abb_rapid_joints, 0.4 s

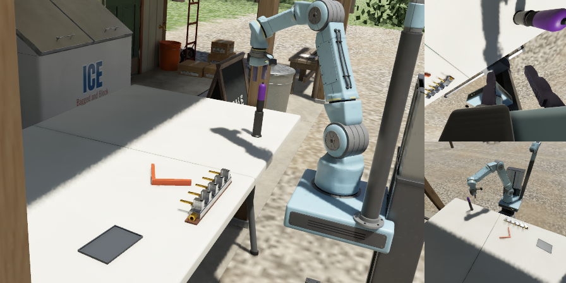R joints 38 21 4 92 -25 77 -33, 461 -295 287, 0 -3 -100, -38 -92 3, 47. Torso joints 456. Base. Camera -20 1524 720, 31 -88 -36, -93 -36 9
MoveAbsJ [38.4,21.1,3.6,92.4,-24.9,77.4,-33.1], vmax, fine, tool0;
g_MoveTo 46.8;
Set_torso [455.9];
Set_base [0.0,0.0,0.0];

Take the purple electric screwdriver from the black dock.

MoveAbsJ [45.5,29.6,4.0,80.8,-25.9,81.7,-50.9], vmax, fine, tool0;
